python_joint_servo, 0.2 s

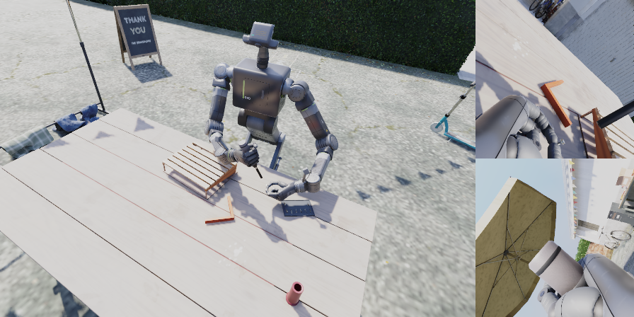R joints 42 -7 -40 68 145 -38 -9, 488 199 316, -42 74 52, 90 41 15, 0, tips 36 64 103, 20 35 72, 6 34 73, -9 29 69, -21 28 68. L joints 11 44 -11 84 119 -54 10, 469 245 81, -8 -98 -16, -98 5 21, 0, tips 18 -41 105, 19 -54 107, 7 -45 63, -10 -43 56, -22 -42 51. Torso joints 271. Base. Camera 1292 431 948, -70 -29 -65, -42 90 5
right.servo_j([0.729, -0.118, -0.694, 1.184, 2.523, -0.663, -0.149])
right.gripper.move(0.000)
right.move_thumb(0.036, 0.064, 0.103)
right.move_index(0.020, 0.035, 0.072)
right.move_middle(0.006, 0.034, 0.073)
right.move_ring(-0.009, 0.029, 0.069)
right.move_little(-0.021, 0.028, 0.068)
left.servo_j([0.195, 0.767, -0.187, 1.469, 2.084, -0.943, 0.174])
left.gripper.move(0.000)
left.move_thumb(0.018, -0.041, 0.105)
left.move_index(0.019, -0.054, 0.107)
left.move_middle(0.007, -0.045, 0.063)
left.move_ring(-0.010, -0.043, 0.056)
left.move_little(-0.022, -0.042, 0.051)
torso.move(0.271)
base.move(0.000, 0.000, 0.000)

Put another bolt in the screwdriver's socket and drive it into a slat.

right.servo_j([0.750, -0.137, -0.728, 1.151, 2.563, -0.644, -0.193])
right.move_thumb(0.034, 0.074, 0.097)
right.move_index(0.022, 0.045, 0.054)
right.move_middle(0.006, 0.041, 0.052)
right.move_ring(-0.010, 0.043, 0.051)
right.move_little(-0.022, 0.039, 0.048)
left.servo_j([0.194, 0.768, -0.192, 1.498, 2.084, -0.919, 0.222])
left.move_thumb(0.018, -0.045, 0.103)
left.move_index(0.020, -0.049, 0.104)
left.move_little(-0.021, -0.041, 0.052)
